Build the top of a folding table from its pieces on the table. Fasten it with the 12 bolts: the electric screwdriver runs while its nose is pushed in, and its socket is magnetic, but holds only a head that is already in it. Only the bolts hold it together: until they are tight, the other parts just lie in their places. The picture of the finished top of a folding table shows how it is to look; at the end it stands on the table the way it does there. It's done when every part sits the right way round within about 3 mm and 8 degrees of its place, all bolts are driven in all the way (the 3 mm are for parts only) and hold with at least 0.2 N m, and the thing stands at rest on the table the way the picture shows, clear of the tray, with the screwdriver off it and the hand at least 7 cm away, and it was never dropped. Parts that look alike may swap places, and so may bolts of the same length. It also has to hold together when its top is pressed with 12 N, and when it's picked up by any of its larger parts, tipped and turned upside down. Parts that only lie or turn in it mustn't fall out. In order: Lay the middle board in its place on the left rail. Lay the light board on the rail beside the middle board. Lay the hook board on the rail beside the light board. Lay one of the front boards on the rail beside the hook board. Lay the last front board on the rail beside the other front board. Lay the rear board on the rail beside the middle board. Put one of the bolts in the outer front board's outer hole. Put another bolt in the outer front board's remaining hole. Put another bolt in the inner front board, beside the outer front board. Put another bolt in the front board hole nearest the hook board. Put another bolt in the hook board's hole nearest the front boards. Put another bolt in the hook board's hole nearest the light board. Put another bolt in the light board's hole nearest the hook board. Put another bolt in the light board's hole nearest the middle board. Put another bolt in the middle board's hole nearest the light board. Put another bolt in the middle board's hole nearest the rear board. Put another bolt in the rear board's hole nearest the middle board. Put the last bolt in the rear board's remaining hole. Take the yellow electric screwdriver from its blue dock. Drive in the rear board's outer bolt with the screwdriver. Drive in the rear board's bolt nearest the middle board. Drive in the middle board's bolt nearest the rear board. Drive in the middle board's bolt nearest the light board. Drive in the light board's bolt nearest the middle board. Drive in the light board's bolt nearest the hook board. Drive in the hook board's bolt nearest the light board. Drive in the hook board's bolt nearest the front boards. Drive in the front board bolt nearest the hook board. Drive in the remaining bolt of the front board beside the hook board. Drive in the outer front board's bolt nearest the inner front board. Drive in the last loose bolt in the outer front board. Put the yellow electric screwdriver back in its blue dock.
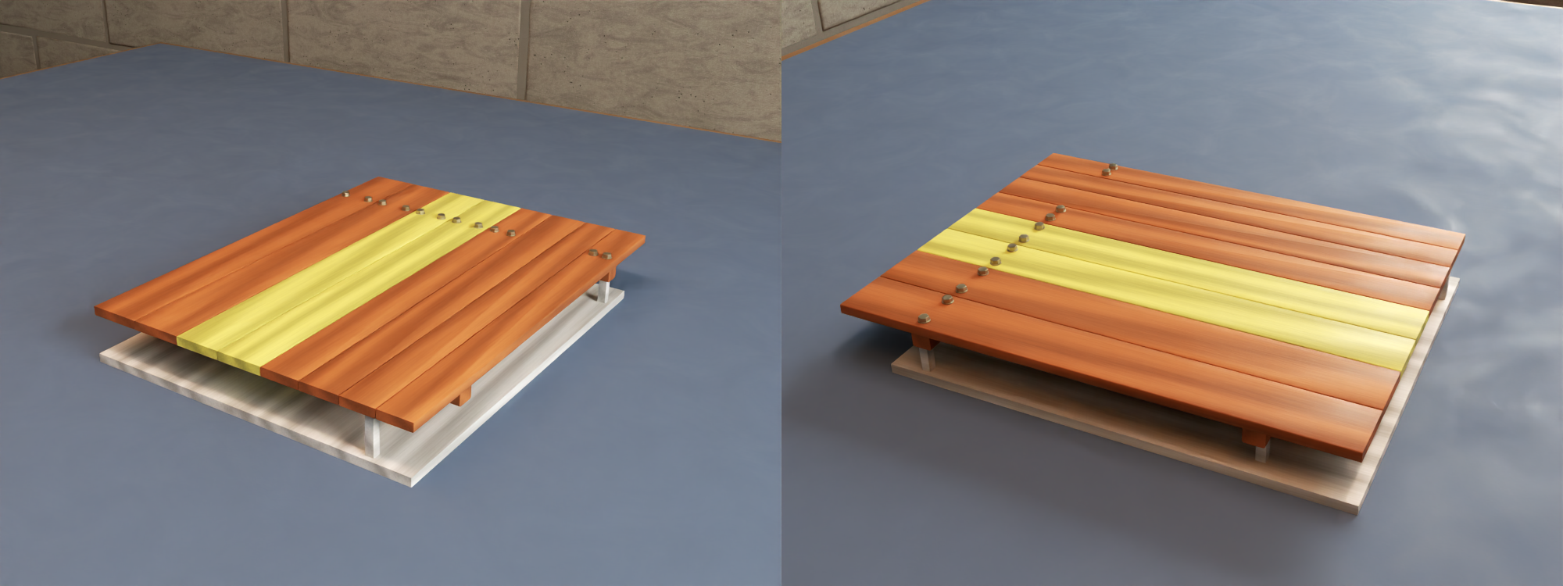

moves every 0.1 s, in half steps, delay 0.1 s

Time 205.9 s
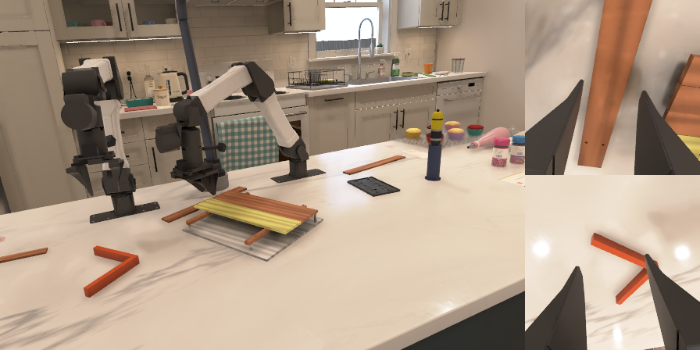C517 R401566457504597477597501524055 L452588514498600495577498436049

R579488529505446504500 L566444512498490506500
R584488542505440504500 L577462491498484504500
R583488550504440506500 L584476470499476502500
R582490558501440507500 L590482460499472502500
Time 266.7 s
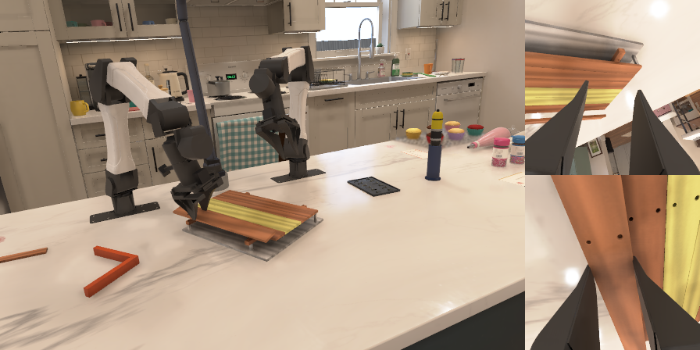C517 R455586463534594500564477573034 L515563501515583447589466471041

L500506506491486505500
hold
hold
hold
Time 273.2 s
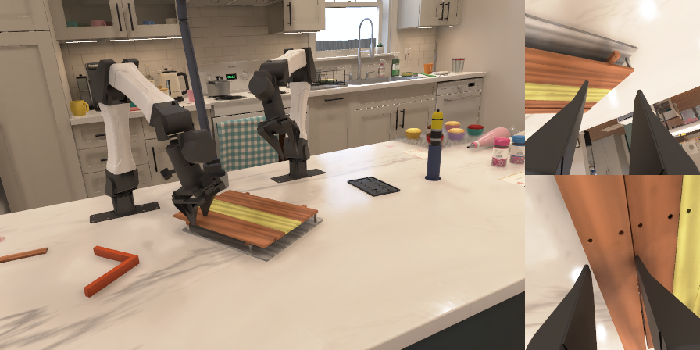C517 R455589463531595496565482574039 L515564502517581444592467480041

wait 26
R500500500
R502498501
R502498505
R503498503
R505498504
R505498504
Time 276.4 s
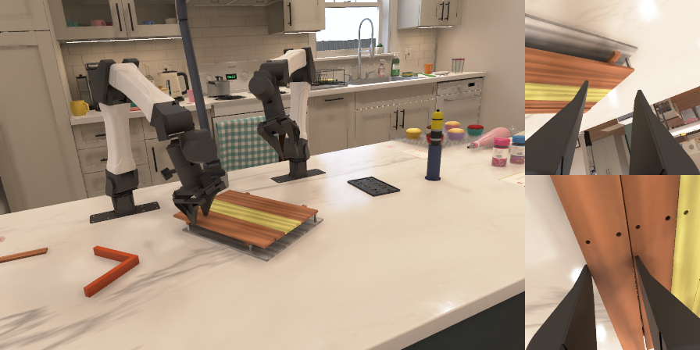C517 R456589463531595497565482574039 L515564502517581444592467480041

R505496504
R507496505499500497500
hold
R505498504
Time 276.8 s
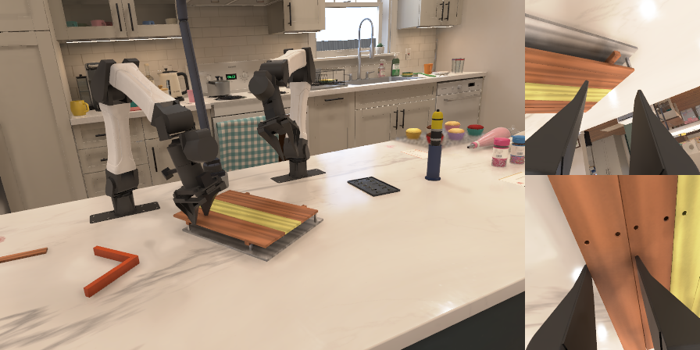C517 R456589464531595496565482573040 L515564502517581444592467480041

hold
hold
hold
hold
hold
hold
hold
hold
hold
hold
hold
hold
hold
hold
hold
hold
hold
hold
hold
hold
hold
hold
hold
hold
hold
hold
hold
R505498504
R505498504501500498500
R504500506
R508502508
R509502510503500499500
hold
R510502508
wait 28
R507502505
R499500497503500499500
R496494494501500498500
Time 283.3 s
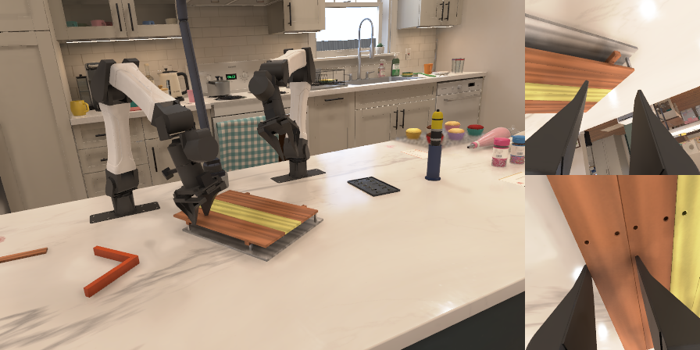C517 R456589464530595496566482573040 L515564502517581444592467480041

R498484495
R500474496
R500466496
R499468497
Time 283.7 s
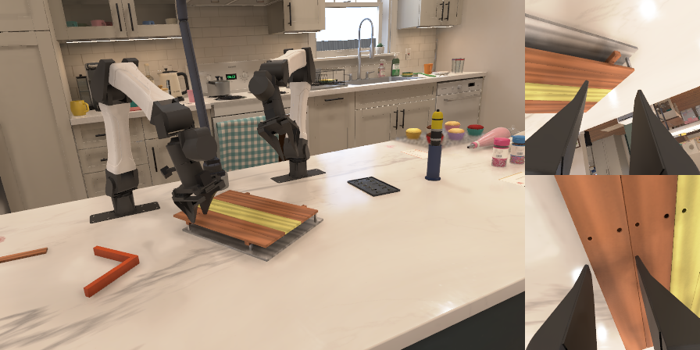C517 R455587463530595496566482573039 L515564502517581444592467480041

R501474498
R500484500
R500490500
hold
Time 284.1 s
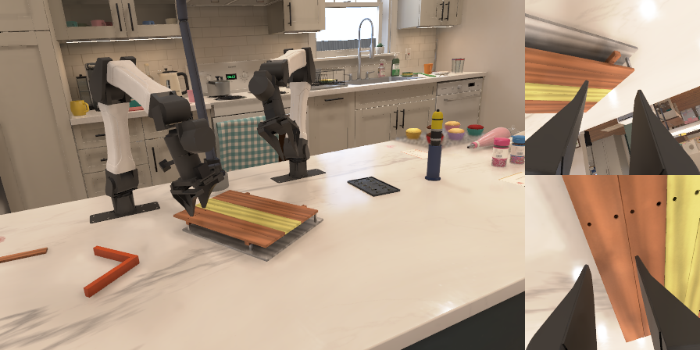C517 R455583462530595496566482573039 L515564502517581444592467480041

hold
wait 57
R499494497
R491496490499506497500
R481498479496514500504 L498500499
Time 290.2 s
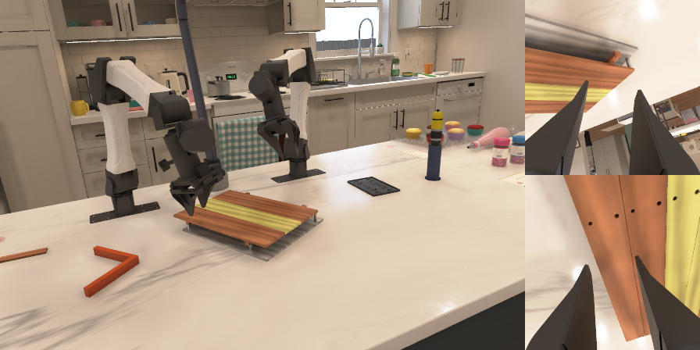C517 R454583462530595496566482573039 L515564502517581444592467480041

R464500461495526502500
R451502447493536501500
R434502434491544501500
R423502429490550502500
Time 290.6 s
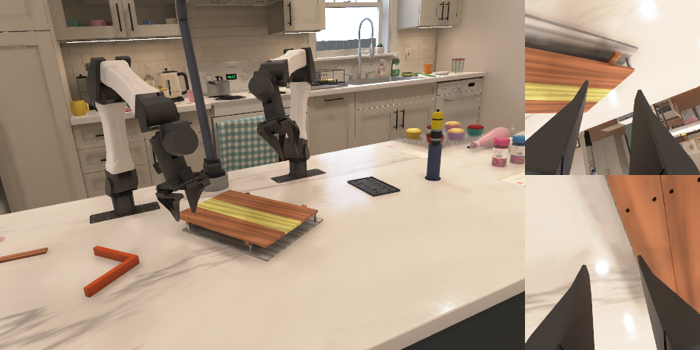C517 R446583453528595486579485559043 L515564502517581444592467480041

R414500430490554504500
R408502434490556504500
R403502442490556504500
R404502449490556502500
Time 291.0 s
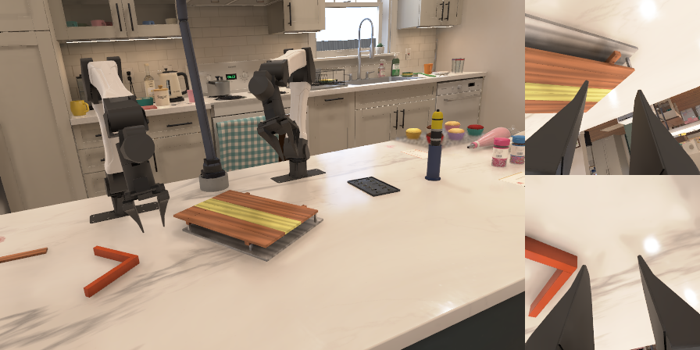C517 R429584439517594472596491527043 L515564502517581444592467480041

R400500460490556504500
R396498470490556504500
R390498478490556504500
R390500484490556504500
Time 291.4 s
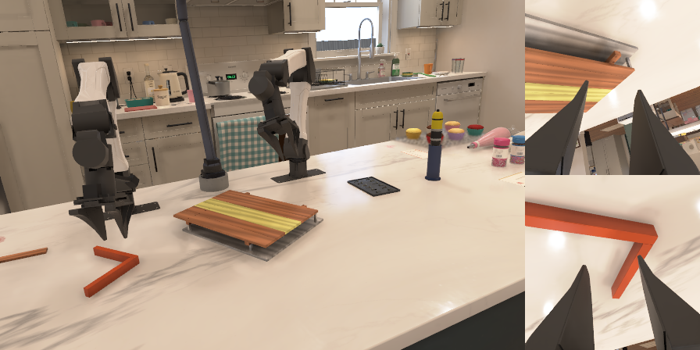C517 R408584432501593462599495490043 L515564502517581444592467480041

R388502493489558506500
R389502501491558507500
R389500512491558507500
R388498519489558506500
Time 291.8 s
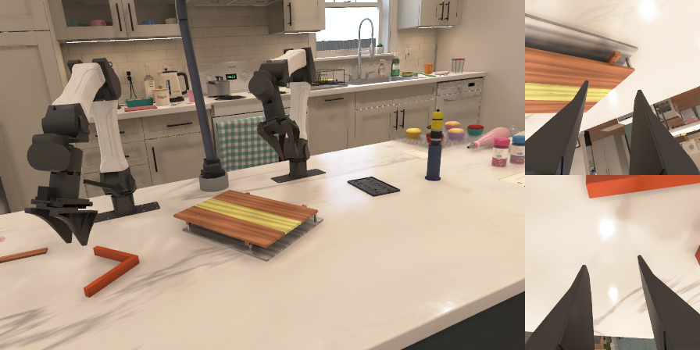C517 R386584431481590460588497453043 L515564502517581444592467480041

R387496527488558508500
R391498533490556509500
R394498541490556509500
R396500546492556510500
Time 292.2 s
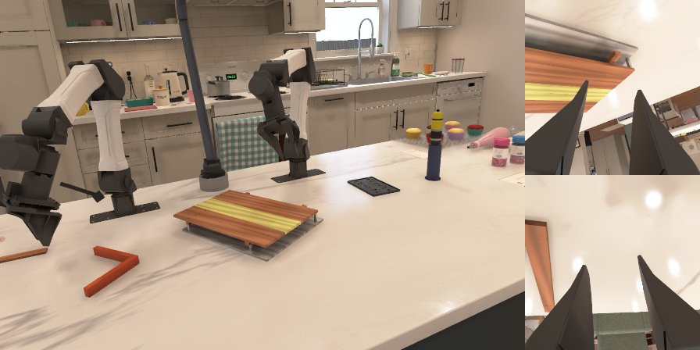C517 R363584436461585464563497423043 L515564502517581444592467480041

R411506547492550508500
R426514547492544508500
R449526539496532505500
R468532526498522504500
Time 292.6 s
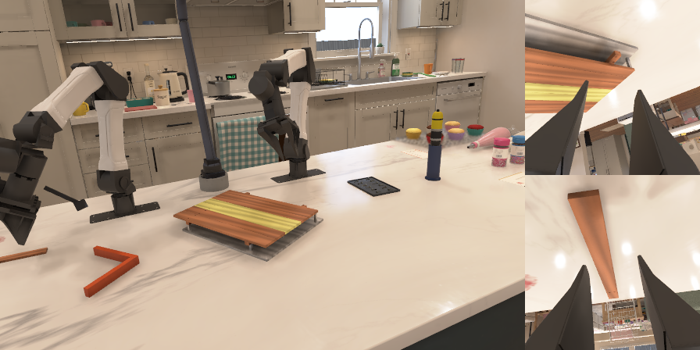C517 R347586445447581476536495407043 L515564502517581444592467480041

R484528513
R493522506
R498514504
R499508502
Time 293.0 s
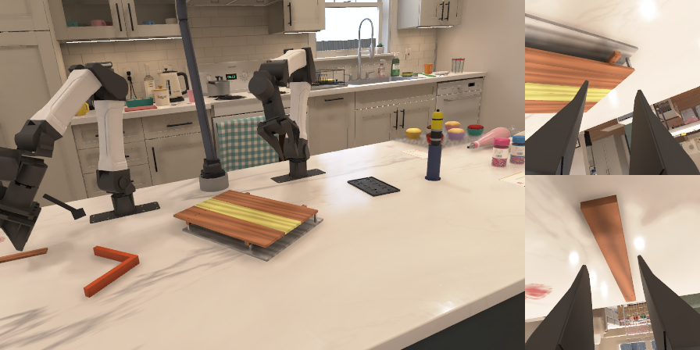C517 R344590447445580478530495405043 L515564502517581444592467480041

hold
hold
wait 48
R499508502
R499512502501500498500
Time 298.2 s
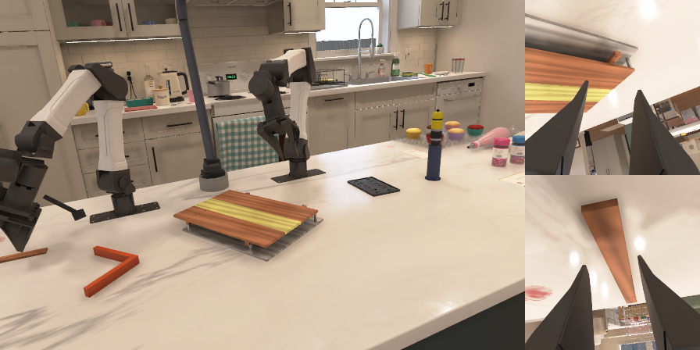C517 R344591447445580478530495405043 L515564502517581444592467480041

R497520501
R499524497
R499524497
R500518500498502499500
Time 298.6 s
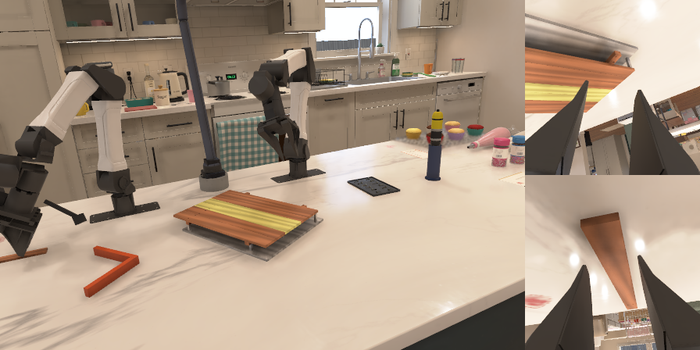C517 R344594447445581478530495405043 L515564502517581444592467480041

hold
hold
R500504500501500498500
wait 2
R500504500500500500473
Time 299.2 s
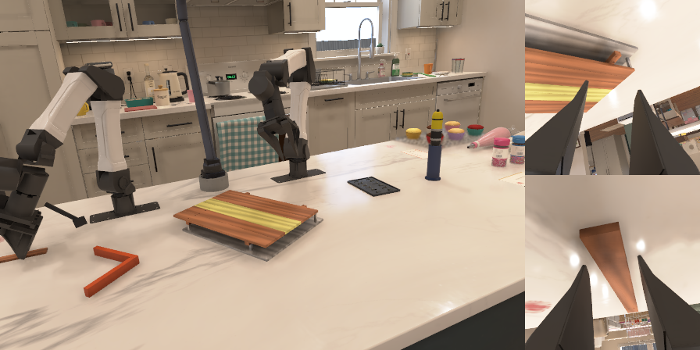C517 R344596447446581478530494405043 L515564502517581444592467480041

hold
hold
R501506503
hold
hold
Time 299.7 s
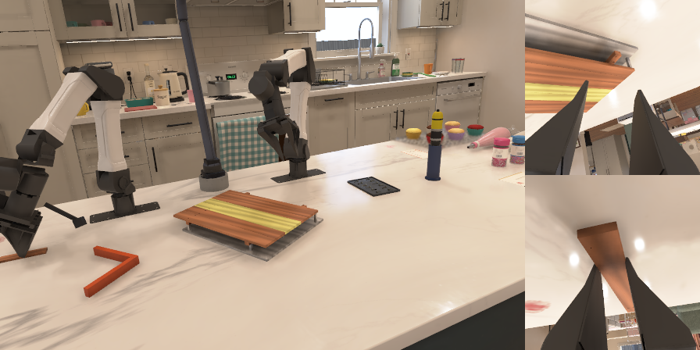C517 R344595446445581478530494405023 L515564502517581444592467480041

R501506503501500498490
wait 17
R502500501 L496500498
R500486500500500500500 L486500498499504502500
R498468499499498502500 L472500499499510502500
R499454493497496503500 L461500501499514502500
R506446485497490501500 L457500504497514501500
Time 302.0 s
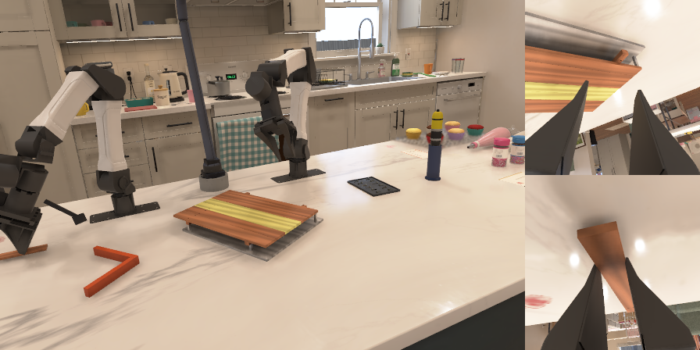C517 R344592447445581478531495405023 L511564503514582444592468476041

R516448478502480501500 L464498504497512501500
R531458472508468501500 L473498502497510501500
R548474464512454503500 L485498500
R556484458514446502500
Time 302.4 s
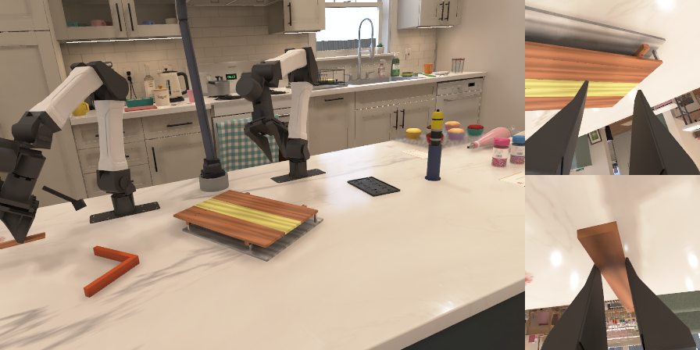C517 R349584443449582472546498411023 L505564504509581442590468469041

R560488456514442502500
R562486456513442501500
R565484458512440503500
R566482460511440505500
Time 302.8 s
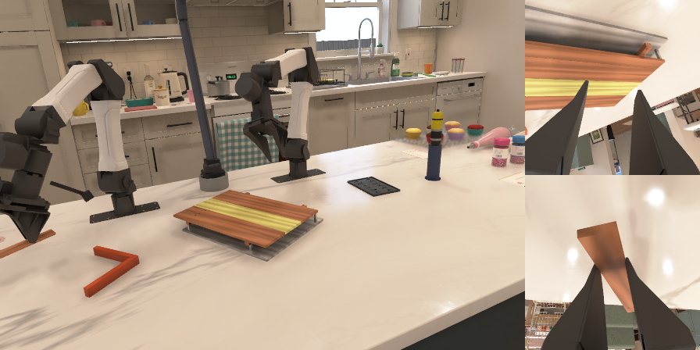C517 R361582435462585463576506436023 L505564504509581442589468469041

R567480465510438506500
R568480468510440506500
R571480471510440506500
R572482472508440506500
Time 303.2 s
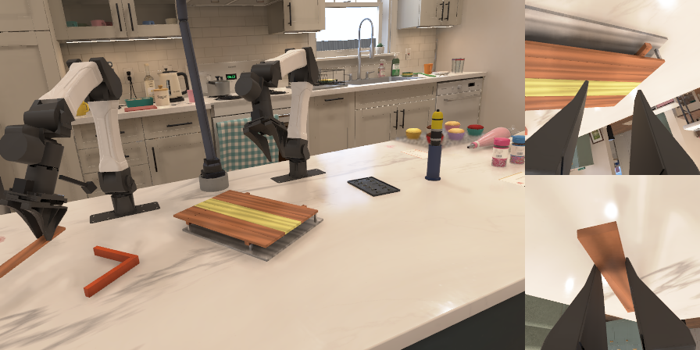C517 R375579428475586456595513473023 L505564504509581442589468469041

R578486474507438505500
R577488476507440505500
R581486477506440507500
R582482480505438509500
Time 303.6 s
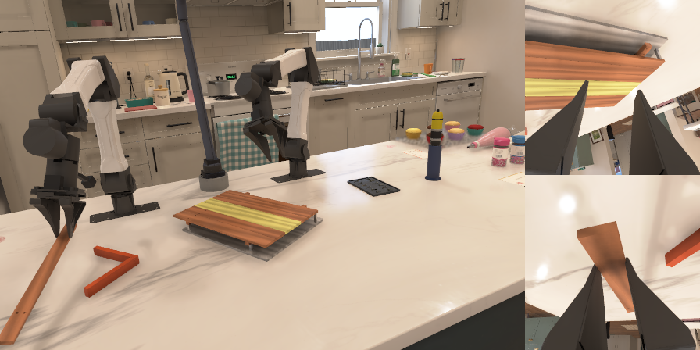C517 R390577424491588454597517514023 L505564504509581442589468469041

R587484489503438508500
R587484493504438506500
R588482497504438506500
R587478499502438505500
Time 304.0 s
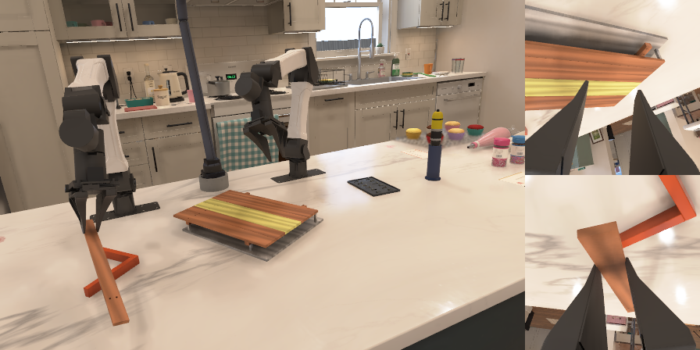C517 R407574422506590456582521554023 L505564504509581442589468469041

R585478505500440506500
R585480509500440506500
R589482515500438506500
R590484518500438504500
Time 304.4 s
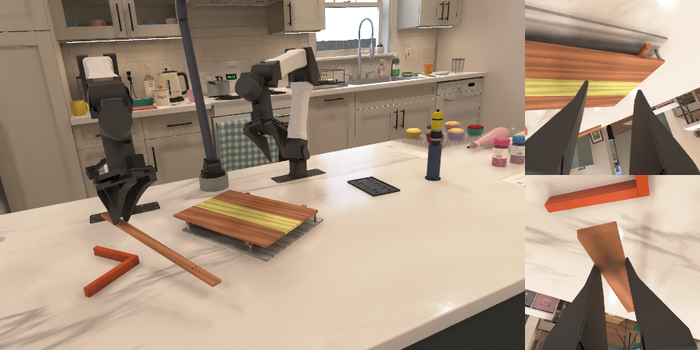C517 R424570423519590462552524582023 L505564504509581442589468469041

R591486521498438504500
R588486522497440503500
R590486529497440503500
R590484533497438503500
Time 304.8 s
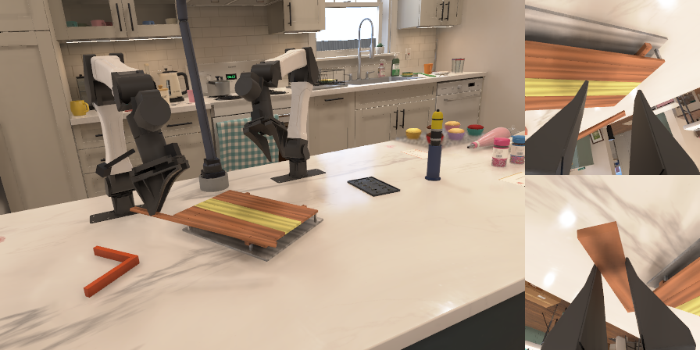C517 R441567428530591471514526596023 L505564504509581442589468469041

R587482541497438503500
R583482545497438503500
R587484551496438500500
R589486557496438500500
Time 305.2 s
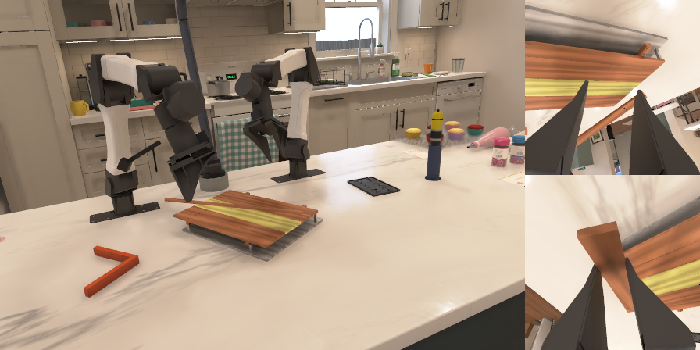C517 R458564436538591483472528592023 L505564504509581442589468469041

R586488564496440500500
R583488571494440498500
R579486576494440498500
R573486574494440498500
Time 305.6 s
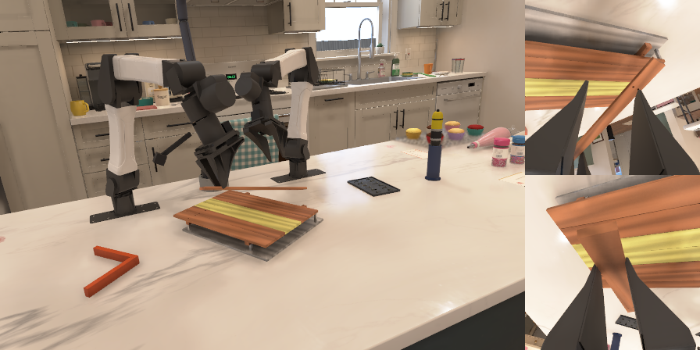C517 R475562449543590497438532572023 L505564504509581442589468469041

R566486566495448496500
R552490558497458497500
R535492545499470497500
R522496531501480498500
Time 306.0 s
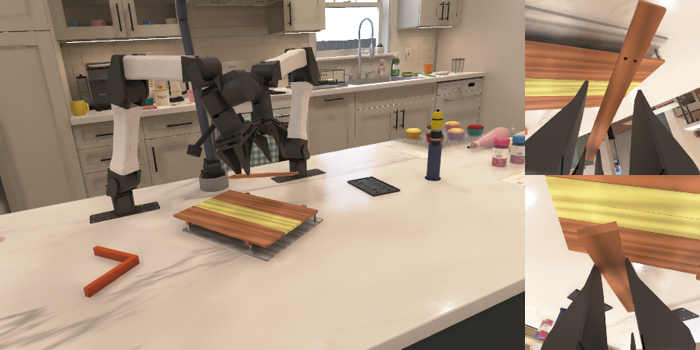C517 R487559461544590508419535547023 L505564504509581442589468469041

R510498517500490500500
hold
hold
hold
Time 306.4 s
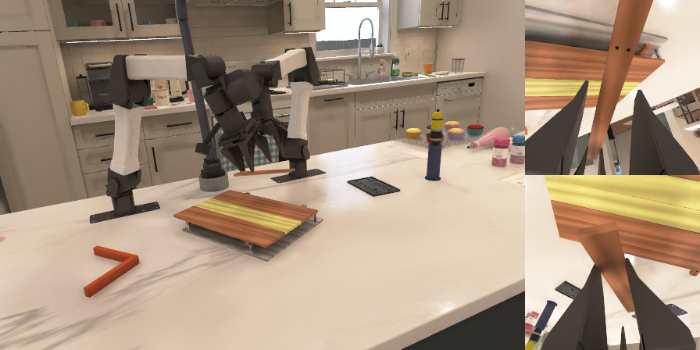C517 R488559464543589511416536542023 L505564504509581442589468469041

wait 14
L498504495500500500500
L499512493
L498520488502500501500
L502526484503500499500
L505528478
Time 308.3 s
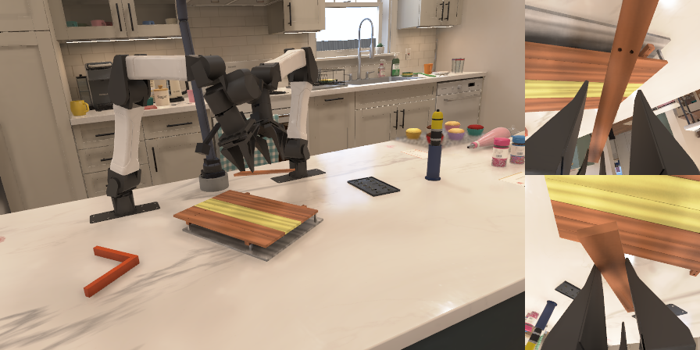C517 R488559464543589511416536542023 L505567502509581443590468469041

L505528478
L503522482
L503516488501498498500
L502510494
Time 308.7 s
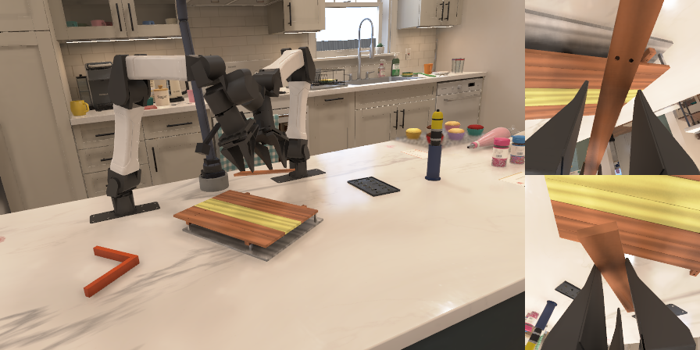C517 R488559464543589511416536542023 L506571498510582443589468469041

hold
L501504498
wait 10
L503502499500500500475
hold
